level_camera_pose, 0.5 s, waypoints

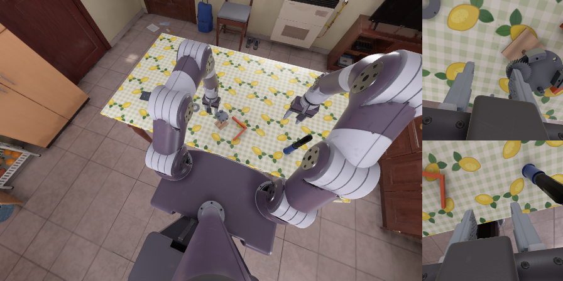R 389 592 351, 1 100 1, 91 0 -42, 50. L 1 750 504, 0 100 1, 95 0 -32, 50. Base. Camera 884, 0 93 37, 100 0 0
R597648338501600501591500458050 L500688376500600501595500468050 B500500500

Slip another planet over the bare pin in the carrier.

L471689383500600501598500480057
